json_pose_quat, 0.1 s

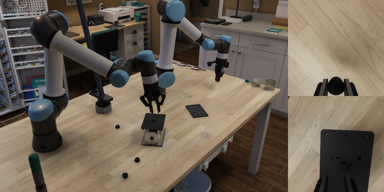R 432 1 174, 14 7 -99, -79 -59 -16, 25. L 360 753 84, -6 -8 -99, -75 66 -1, 25. Camera 1244 -912 855, -62 64 -45, 72 69 -2
{"right": {"position": [0.432, 0.001, 0.174], "rotation": [0.064, -0.891, 0.448, -0.046], "gripper": 0.025}, "left": {"position": [0.360, 0.753, 0.084], "rotation": [0.043, 0.409, -0.911, 0.027], "gripper": 0.025}}

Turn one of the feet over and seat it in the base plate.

{"right": {"position": [0.432, 0.007, 0.179], "rotation": [0.126, -0.892, 0.424, -0.091]}, "left": {"position": [0.372, 0.703, 0.095], "rotation": [0.094, 0.393, -0.912, 0.065], "gripper": 0.000}}
